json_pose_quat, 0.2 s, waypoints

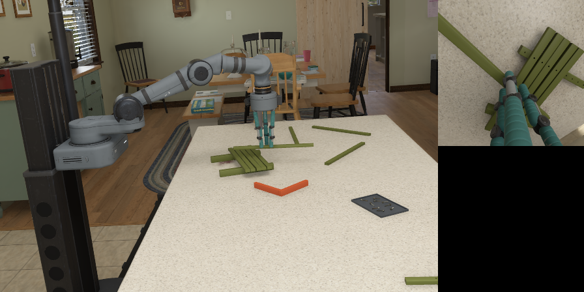R 702 150 88, 0 0 -100, -5 -100 0, 27. Base. Camera 730 -1781 631, -11 96 -27, 99 9 -8
{"arm": {"position": [0.702, 0.150, 0.088], "rotation": [0.001, 1.000, -0.025, 0.001], "gripper": 0.027}, "base": [0.000, 0.000, 0.000]}

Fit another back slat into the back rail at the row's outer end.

{"arm": {"position": [0.702, 0.151, 0.088], "rotation": [0.005, 0.995, 0.097, 0.000], "gripper": 0.000}}
